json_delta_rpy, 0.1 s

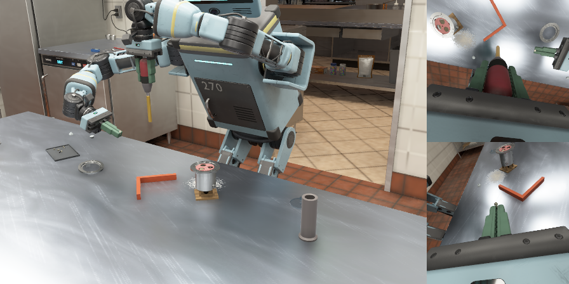R 489 -181 134, -18 90 -40, 98 18 -4, 2. L 483 -18 345, -2 -1 -100, 2 -100 1, 36. Base. Camera 1439 1007 630, -73 -59 -34, -62 79 -3

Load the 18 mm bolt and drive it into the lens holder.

{"right": {"position": {"x": -3.0, "y": 19.5, "z": 6.4}, "rotation": {"roll": 4.1, "pitch": 0.3, "yaw": 0.1}, "grip": 0.00}, "left": {"position": {"x": -2.3, "y": -13.6, "z": 0.8}, "grip": 0.23}}
